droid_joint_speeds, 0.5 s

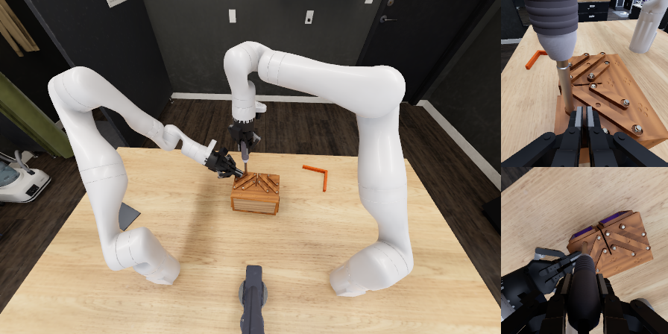R joints 28 37 -37 61 20 88 -89, 436 56 1070, -1 1 -100, -50 -87 0, 29. L joints -22 47 -26 112 -54 55 145, 426 91 923, -16 -87 -47, -98 17 0, 4. Camera -84 4 1581, 64 4 -77, 6 -100 0

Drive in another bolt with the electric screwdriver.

[0.01, -0.01, 0.00, -0.05, -0.01, 0.05, 0.01, 0.77, -0.04, -0.08, 0.01, -0.01, 0.04, 0.08, -0.07, 0.93]
